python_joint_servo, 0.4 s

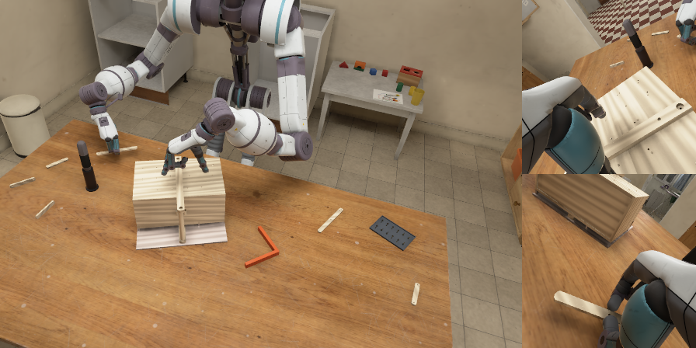R joints -4 33 18 120 65 -73 -36, 438 -367 38, -2 11 -99, 77 63 5, 1, tips 24 42 133, 27 73 136, 9 56 79. L joints 47 20 -24 114 49 -95 -19, 631 42 227, 4 3 -100, -47 88 0, 83, tips 21 14 152, 22 -124 154, 8 -54 93. Torso joints 517. Base. Camera 1588 532 1150, -74 -17 -65, -29 95 8
right.servo_j([-0.072, 0.568, 0.309, 2.088, 1.131, -1.267, -0.636])
right.gripper.move(0.001)
right.move_thumb(0.024, 0.042, 0.133)
right.move_index(0.027, 0.073, 0.136)
right.move_middle(0.009, 0.056, 0.079)
left.servo_j([0.825, 0.341, -0.416, 1.997, 0.852, -1.651, -0.334])
left.gripper.move(0.083)
left.move_thumb(0.021, 0.014, 0.152)
left.move_index(0.022, -0.124, 0.154)
left.move_middle(0.008, -0.054, 0.093)
torso.move(0.517)
base.move(0.000, 0.000, 0.000)

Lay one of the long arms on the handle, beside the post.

right.servo_j([-0.069, 0.567, 0.313, 2.105, 1.121, -1.276, -0.608])
right.gripper.move(0.000)
right.move_thumb(0.025, 0.049, 0.130)
right.move_index(0.028, 0.066, 0.133)
left.servo_j([0.849, 0.347, -0.416, 2.001, 0.878, -1.680, -0.343])
left.move_thumb(0.022, 0.013, 0.152)
left.move_index(0.021, -0.126, 0.153)
